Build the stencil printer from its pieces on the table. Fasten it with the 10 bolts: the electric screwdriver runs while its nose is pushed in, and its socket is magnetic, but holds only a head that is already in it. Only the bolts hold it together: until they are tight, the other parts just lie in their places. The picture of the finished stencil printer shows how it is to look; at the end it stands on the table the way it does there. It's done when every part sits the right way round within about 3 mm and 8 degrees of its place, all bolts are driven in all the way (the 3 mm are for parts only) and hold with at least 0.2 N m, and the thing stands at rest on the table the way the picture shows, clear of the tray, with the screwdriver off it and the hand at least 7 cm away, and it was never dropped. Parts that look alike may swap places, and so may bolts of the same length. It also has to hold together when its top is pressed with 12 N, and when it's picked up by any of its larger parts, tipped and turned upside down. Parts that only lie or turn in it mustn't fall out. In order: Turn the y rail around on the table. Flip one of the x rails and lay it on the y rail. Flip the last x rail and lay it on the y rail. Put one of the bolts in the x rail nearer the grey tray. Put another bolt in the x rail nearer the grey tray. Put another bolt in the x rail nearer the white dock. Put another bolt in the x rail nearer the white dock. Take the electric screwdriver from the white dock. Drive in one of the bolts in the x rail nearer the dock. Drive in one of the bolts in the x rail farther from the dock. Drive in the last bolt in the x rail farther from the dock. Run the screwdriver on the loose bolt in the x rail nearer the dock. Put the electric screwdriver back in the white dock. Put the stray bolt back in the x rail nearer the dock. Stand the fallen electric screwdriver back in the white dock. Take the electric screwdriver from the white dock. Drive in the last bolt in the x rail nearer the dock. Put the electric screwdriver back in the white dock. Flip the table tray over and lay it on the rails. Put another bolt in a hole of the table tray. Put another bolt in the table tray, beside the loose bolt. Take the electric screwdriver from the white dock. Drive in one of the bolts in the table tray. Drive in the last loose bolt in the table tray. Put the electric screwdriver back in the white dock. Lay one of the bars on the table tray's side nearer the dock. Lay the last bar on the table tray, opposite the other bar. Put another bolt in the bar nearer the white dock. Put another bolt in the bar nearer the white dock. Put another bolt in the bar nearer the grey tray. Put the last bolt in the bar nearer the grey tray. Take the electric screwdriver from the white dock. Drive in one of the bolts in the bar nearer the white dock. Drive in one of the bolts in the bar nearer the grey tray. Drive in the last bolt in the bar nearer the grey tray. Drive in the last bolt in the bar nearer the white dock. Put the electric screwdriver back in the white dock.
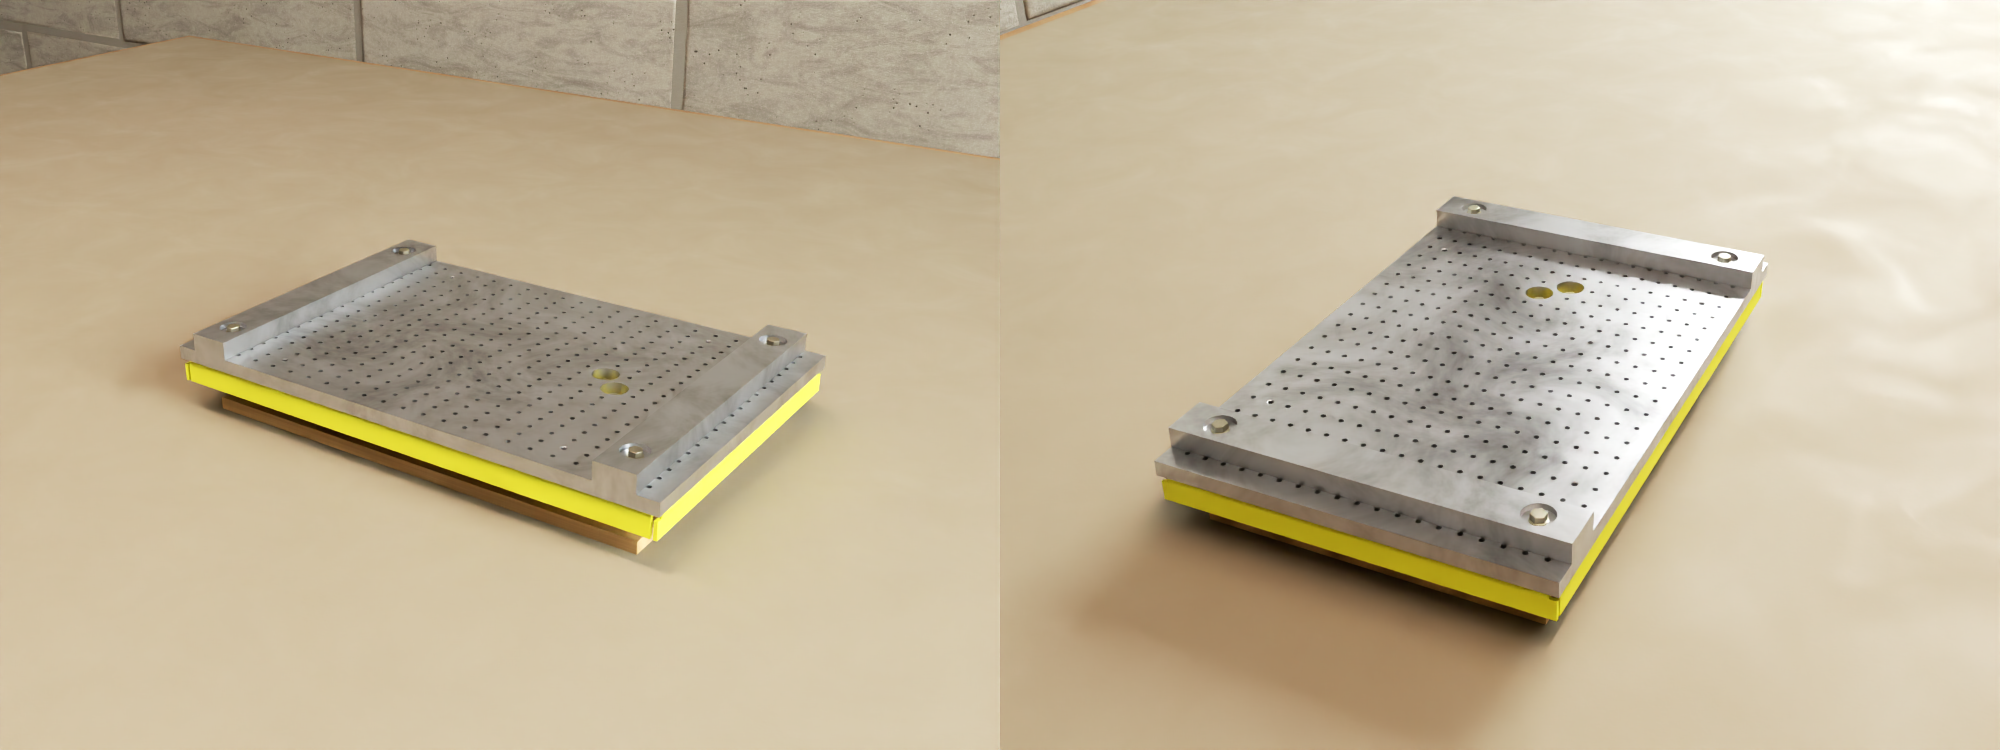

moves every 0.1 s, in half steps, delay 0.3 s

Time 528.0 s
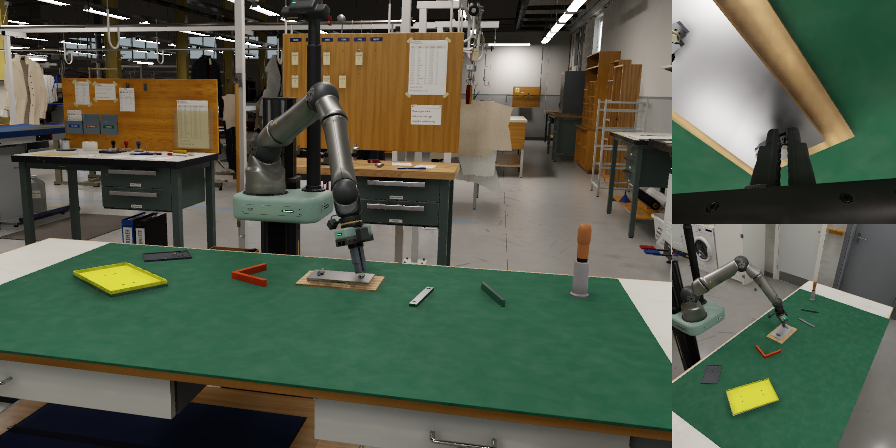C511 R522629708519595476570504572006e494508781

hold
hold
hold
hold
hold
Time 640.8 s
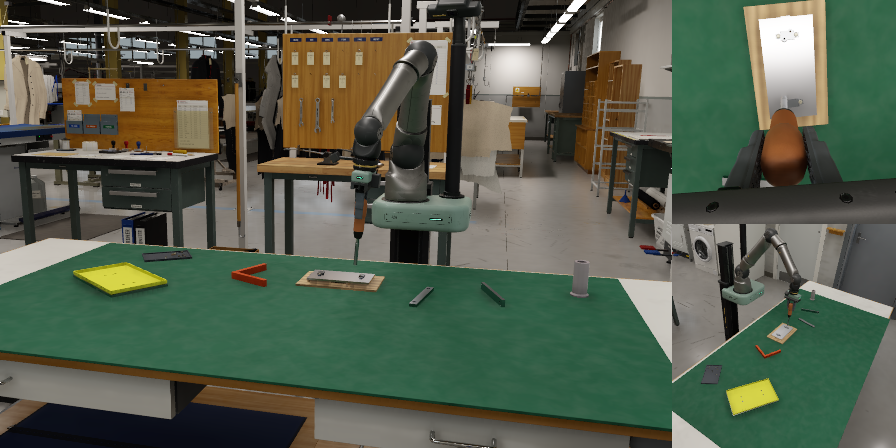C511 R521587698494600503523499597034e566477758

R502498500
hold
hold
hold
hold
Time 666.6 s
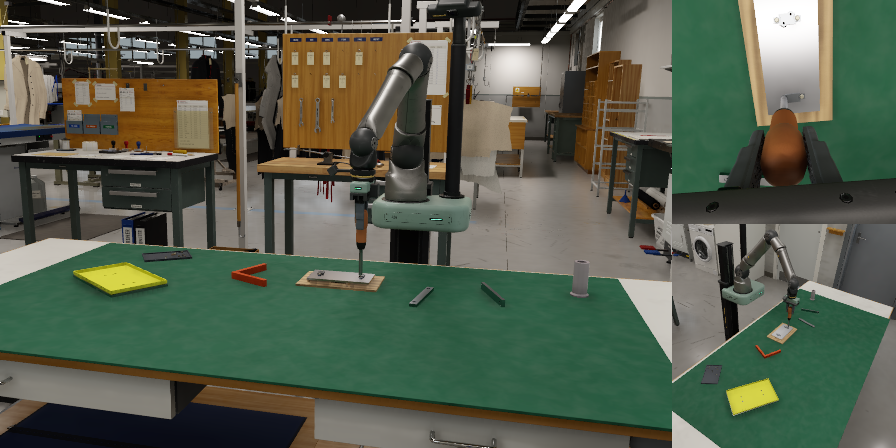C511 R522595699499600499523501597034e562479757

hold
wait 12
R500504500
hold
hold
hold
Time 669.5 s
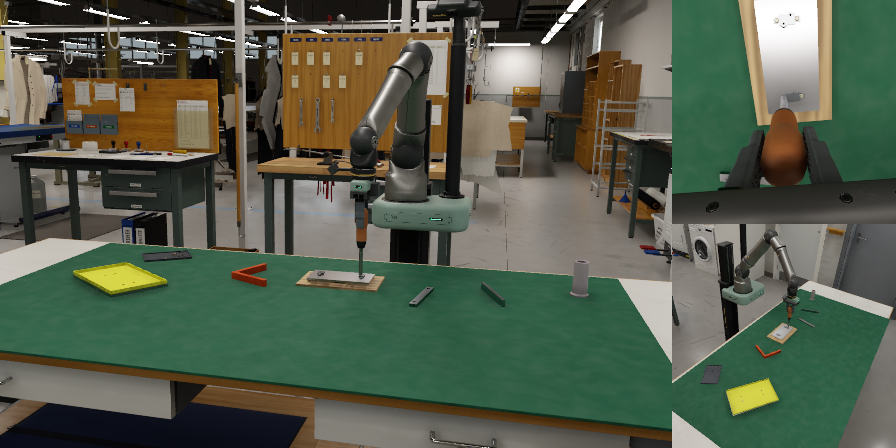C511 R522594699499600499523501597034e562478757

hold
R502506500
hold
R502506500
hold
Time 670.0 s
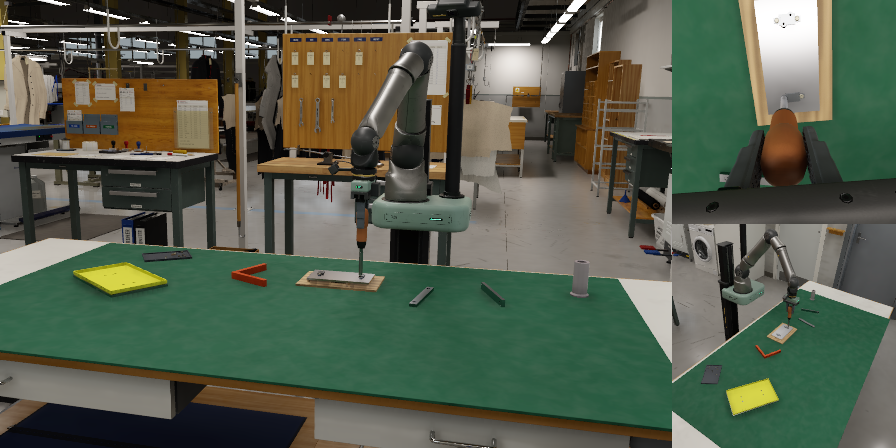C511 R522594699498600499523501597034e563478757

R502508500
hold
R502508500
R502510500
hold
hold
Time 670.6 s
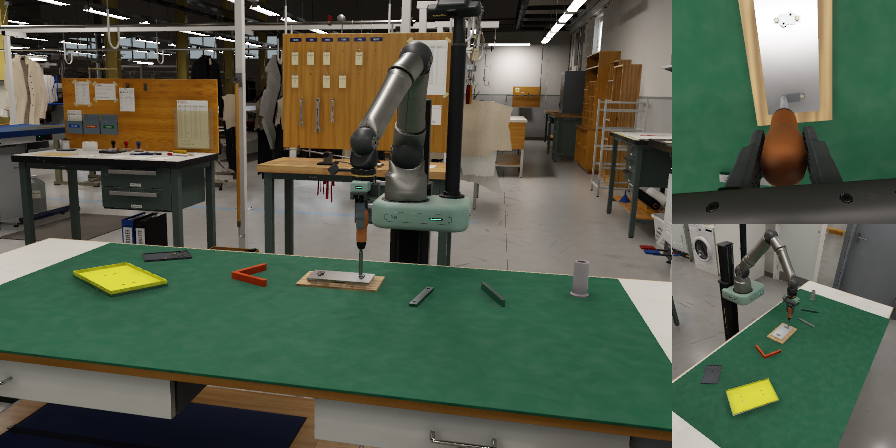C511 R522594699499600499523501597034e562478757

R502510500
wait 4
R501510502
R501512502
hold
hold
R500514502
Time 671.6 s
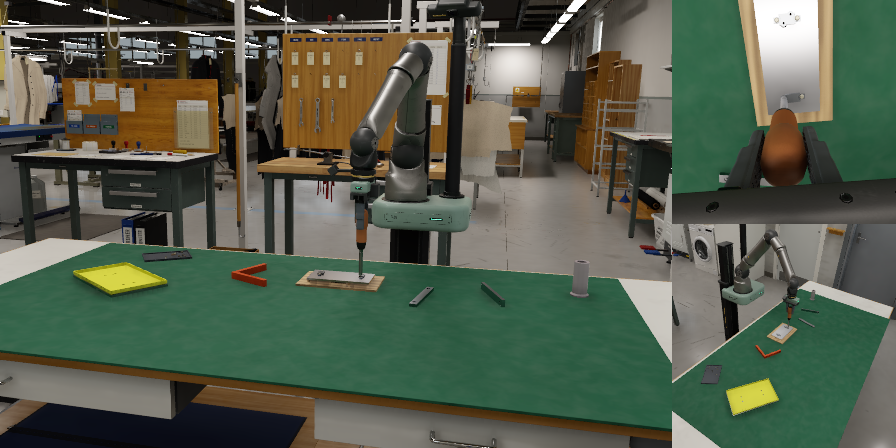C511 R522595699499600499523501597034e562478757

hold
hold
R502516500
hold
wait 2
R502518500
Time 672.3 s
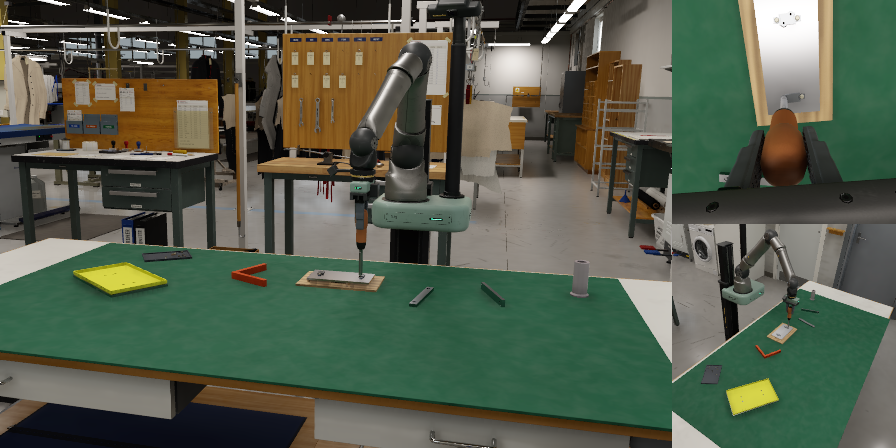C511 R522595699499600499523501597034e562478757

hold
R500520500
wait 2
R501522502
hold
R502524500
hold
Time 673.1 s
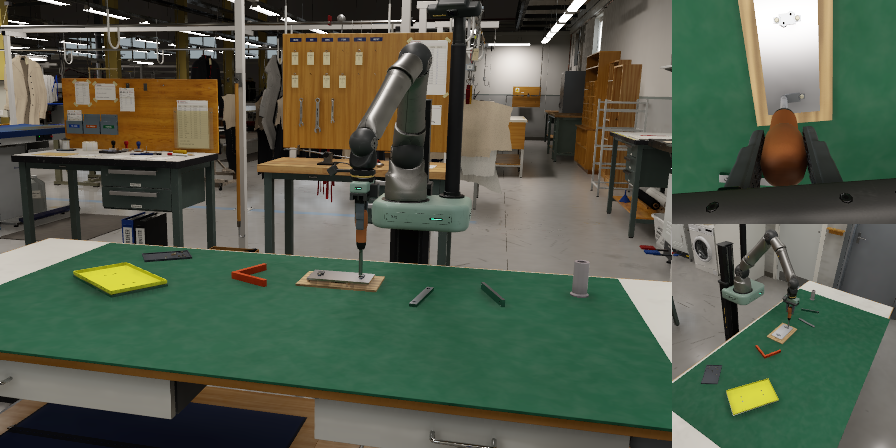C511 R522595699499600499523501597034e562479756

hold
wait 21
R502522500
R502518500
R501512502
R501506502
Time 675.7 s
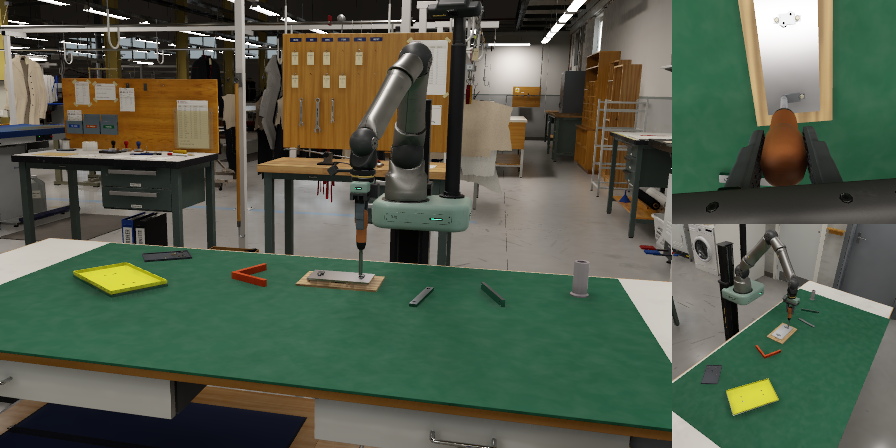C511 R522595699499600499523501597034e562479756

R502498500e507500497
R502490500
R504486501
R504476499
R505470497
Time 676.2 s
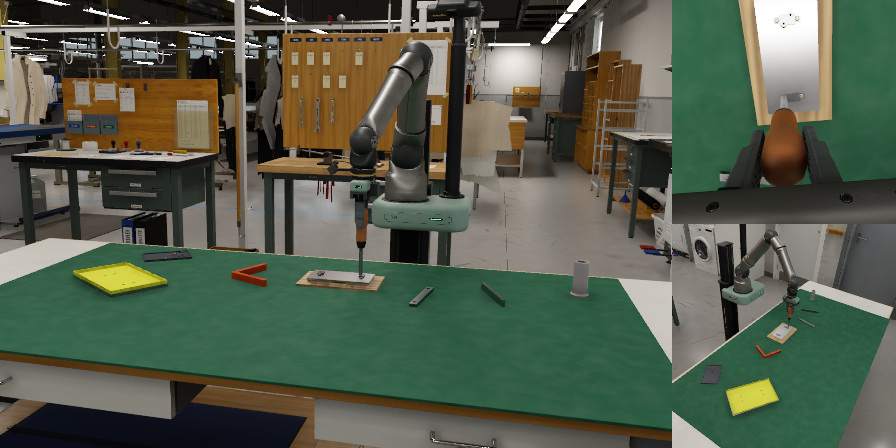C511 R522594699499600499523501597034e563478757

R507474497
R506480499
R504488499
hold
hold
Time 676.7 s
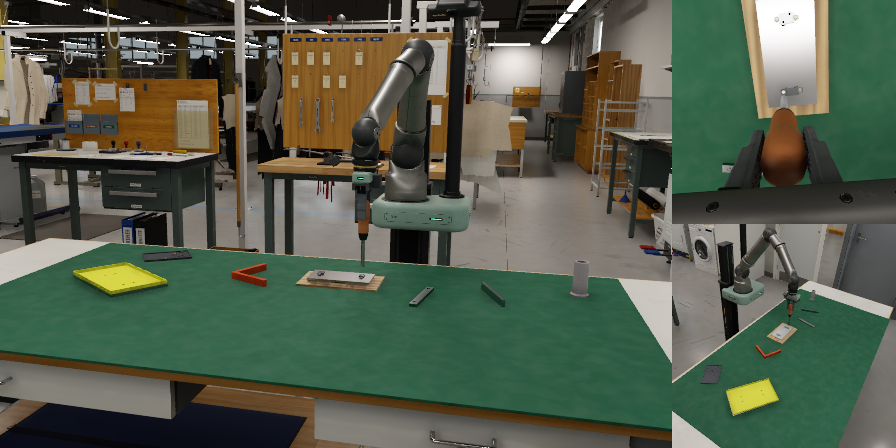C511 R524588699499600499523501597034e564476760

hold
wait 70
R498504500
R496512499
R496520501
R493526503
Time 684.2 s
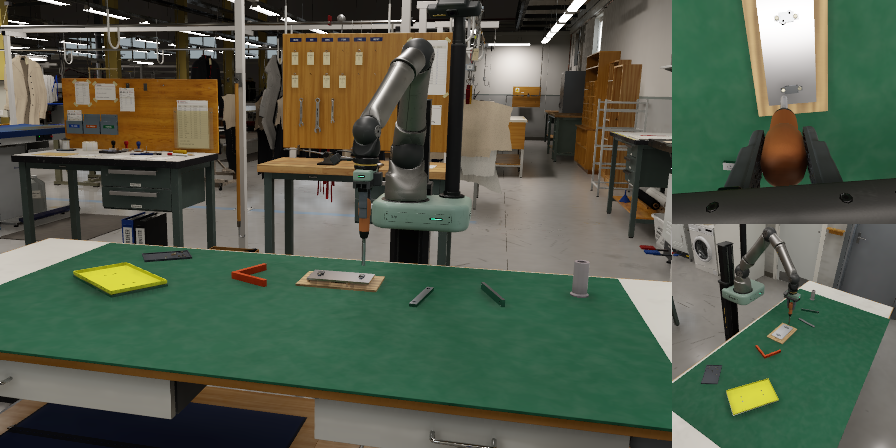C511 R524587699499600499523501597034e564475761

R494522501
R496512501
R498504501
hold
hold
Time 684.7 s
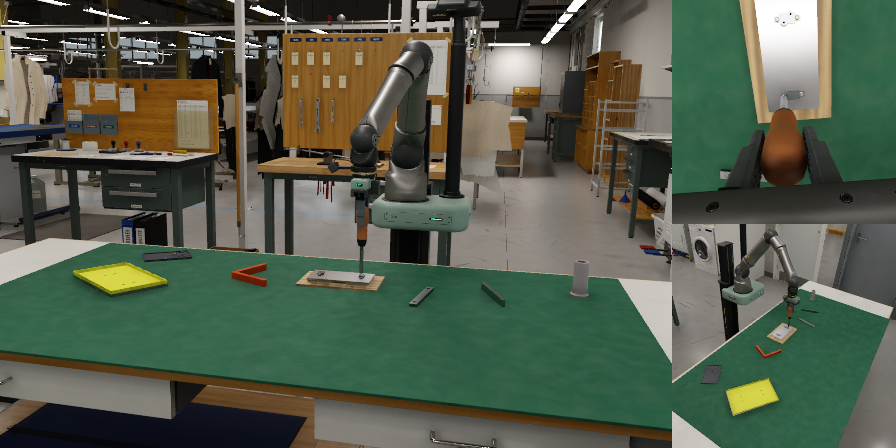C511 R522593699499600499523501597034e563477758

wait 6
R500500500
R500502500
R500504500
R500504500
hold
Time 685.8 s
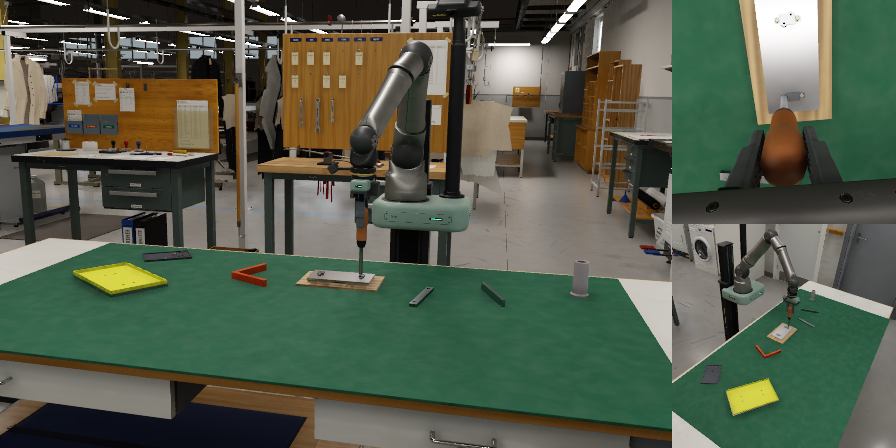C511 R522594699499600499523501597034e563478757

R500502500
hold
hold
R500504500
hold
R500506500
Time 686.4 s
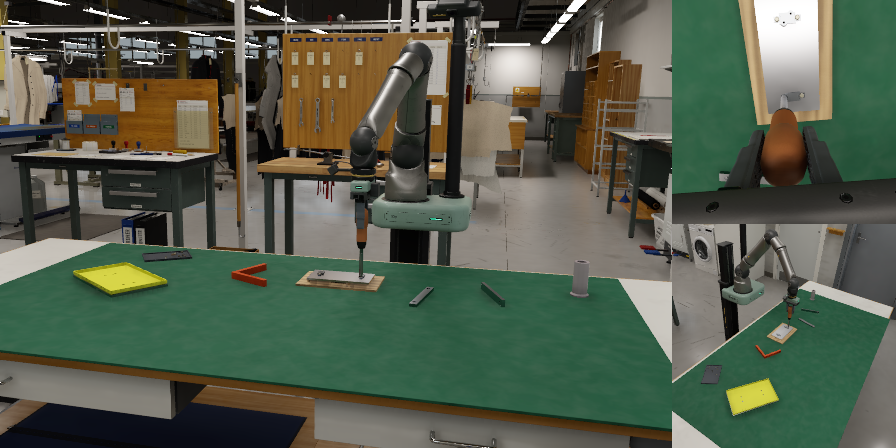C511 R522594699499600499523501597034e562478757

hold
R500506500
hold
R500506500
R500508498
hold
R500508500
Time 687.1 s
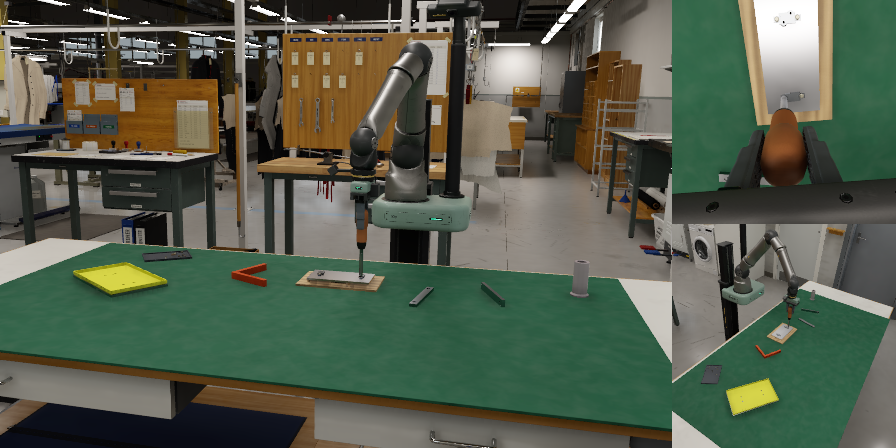C511 R522595699499600500523501597034e562478757

hold
hold
hold
R500506500
hold
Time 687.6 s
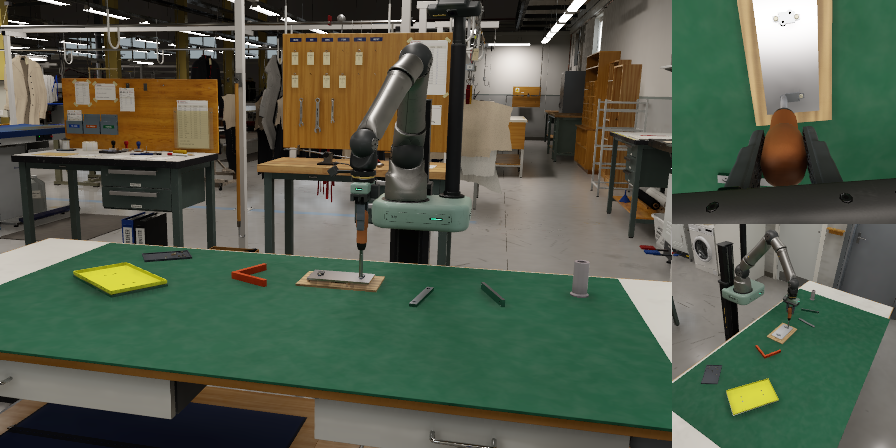C511 R522595699499600500523500597034e562479756

R500506498
hold
R498508501
R497506503
R500506500
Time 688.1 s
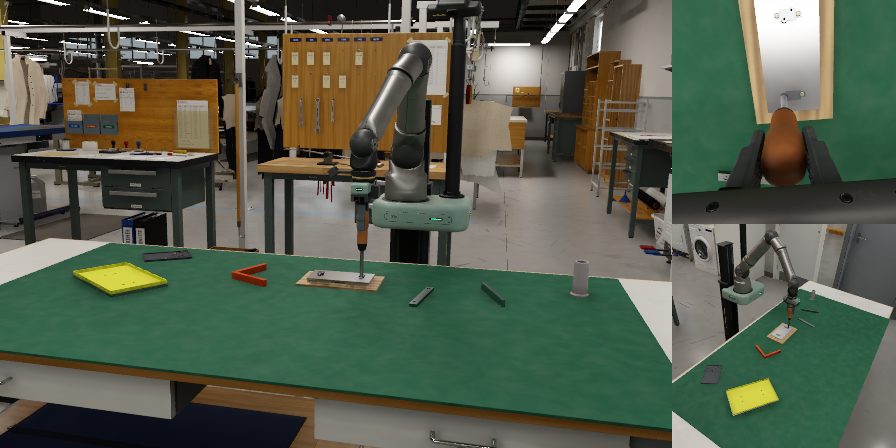C511 R523596698500600499523501597033e562479756

R498508501
R499506504
hold
R500508498
R497508503
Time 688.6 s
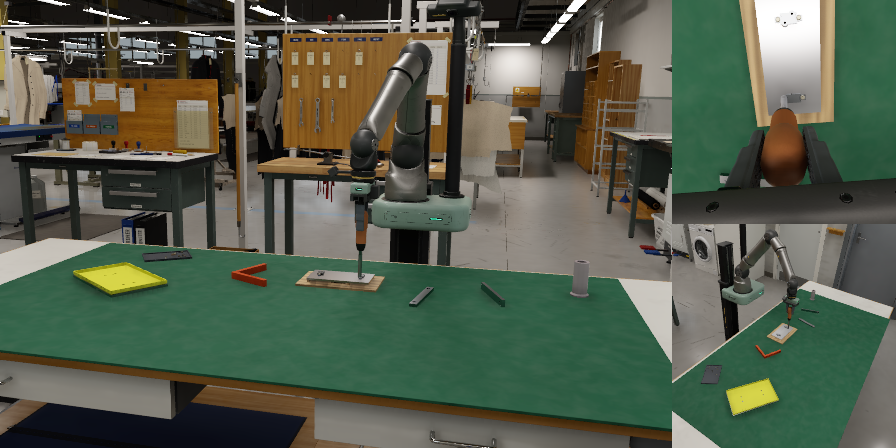C511 R522596699499600499523502597034e562478757

hold
R500510498
hold
hold
hold
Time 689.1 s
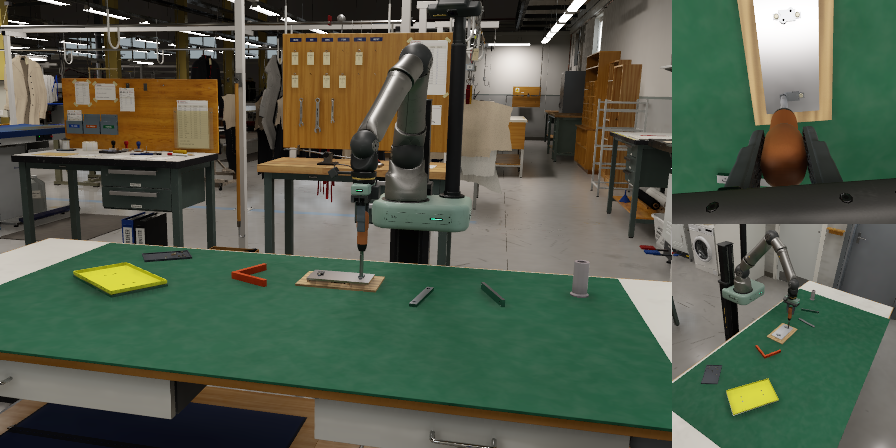C511 R523596698500600499523501597034e562479756

hold
R497510505
hold
R499510498
hold
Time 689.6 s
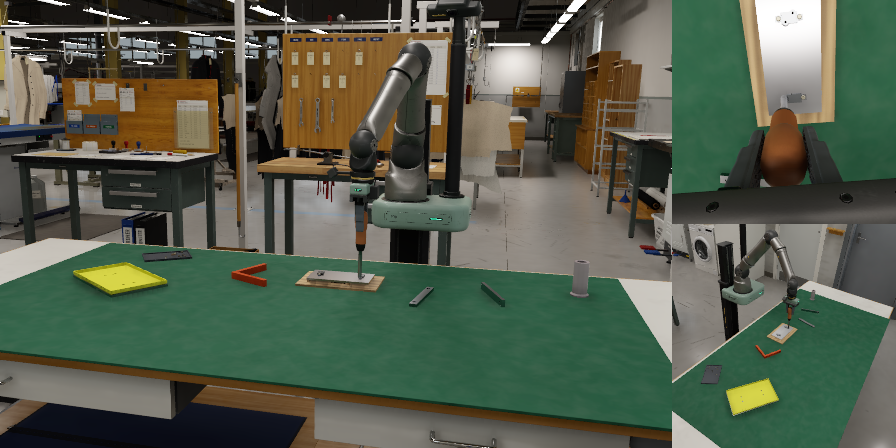C511 R522596699499600499523502597034e562479756

hold
hold
hold
R499512504
hold
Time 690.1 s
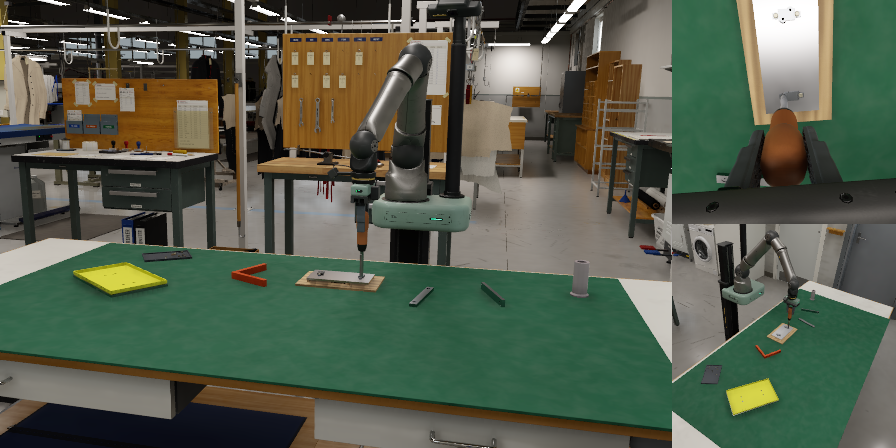C511 R523597698501600499523500597034e562479755

R498512500
hold
hold
hold
hold
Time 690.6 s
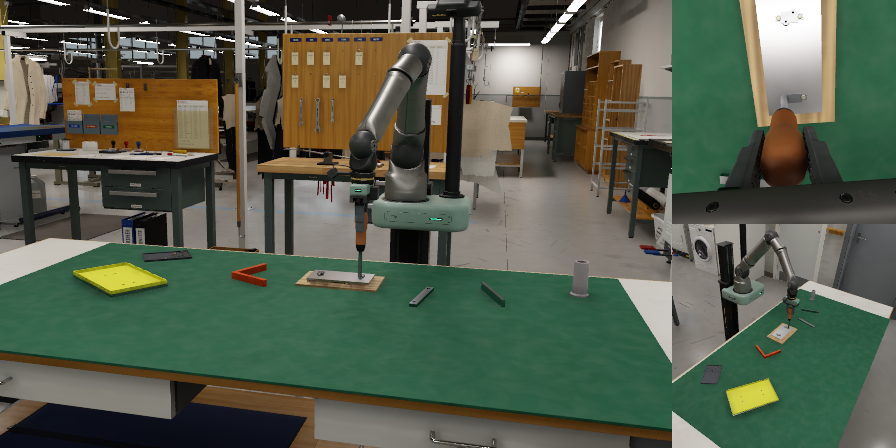C511 R522597699499600499523501597034e562479756

hold
hold
hold
hold
hold
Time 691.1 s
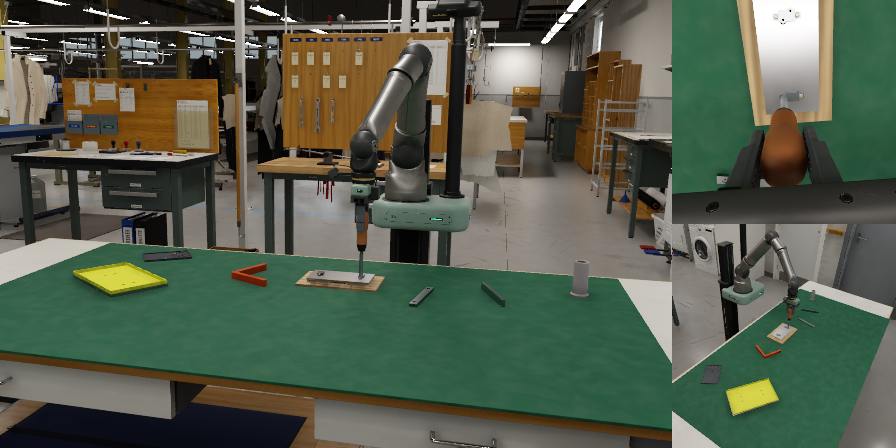C511 R523597698500600500523500597034e562479755

hold
hold
hold
hold
hold
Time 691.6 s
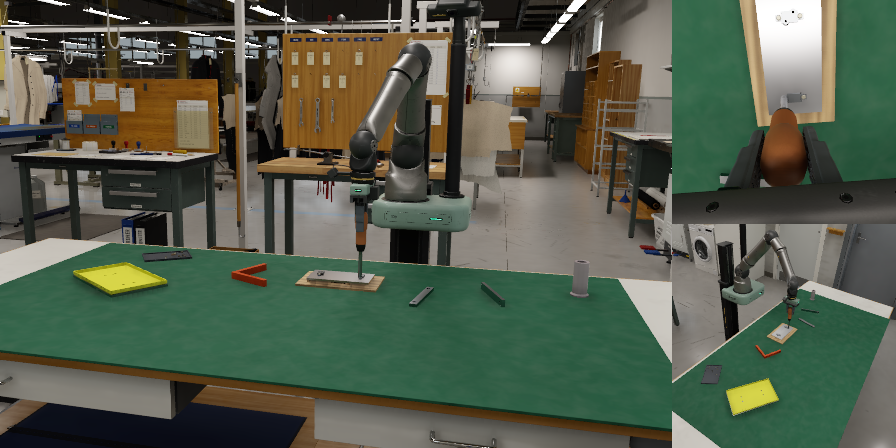C511 R522597699499600499523502597034e562479756

hold
hold
hold
hold
hold
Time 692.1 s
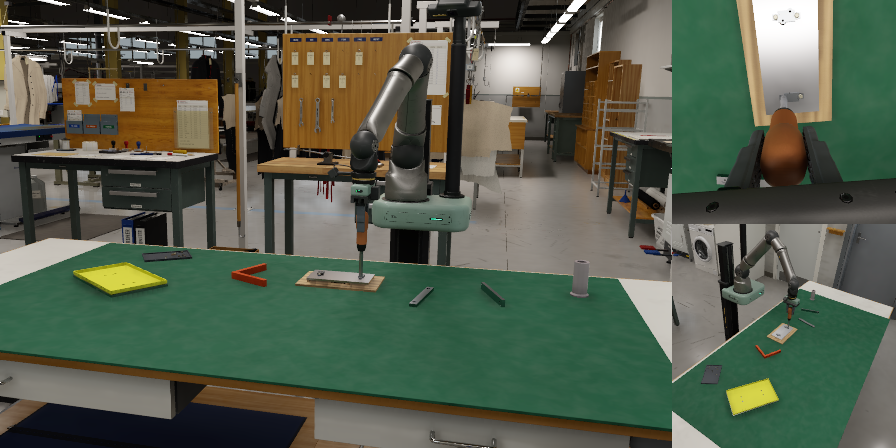C511 R523597698500600500523500597034e562479755

hold
hold
hold
hold
hold
